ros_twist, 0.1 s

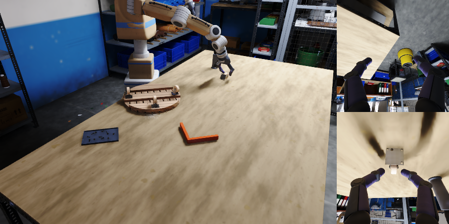R 601 -333 39, 34 32 -89, -68 73 0, 37, tips 0 -27 146, 0 27 146. L 435 273 262, 42 0 -91, 0 100 0, 99, tips 0 58 146, 0 -58 147. Base. Camera 274 -1785 606, -3 86 -51, 100 3 0

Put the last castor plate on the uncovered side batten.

right_twist: {linear: {x: 0.000, y: 0.000, z: 0.000}, angular: {x: 0.00, y: 0.00, z: 0.00}}
right_gripper: {position: 0.029}
right_thumb: {thumb_x: 0.000, thumb_y: 0.011, thumb_z: 0.000}
right_index: {index_x: 0.000, index_y: 0.000, index_z: 0.000}
left_twist: {linear: {x: 0.000, y: 0.000, z: 0.000}, angular: {x: 0.00, y: 0.00, z: 0.00}}
left_gripper: {position: 0.100}
left_thumb: {thumb_x: 0.000, thumb_y: 0.000, thumb_z: 0.000}
left_index: {index_x: 0.000, index_y: 0.000, index_z: 0.000}
cmd_vel: {linear: {x: 0.000, y: 0.000}, angular: {z: 0.00}}
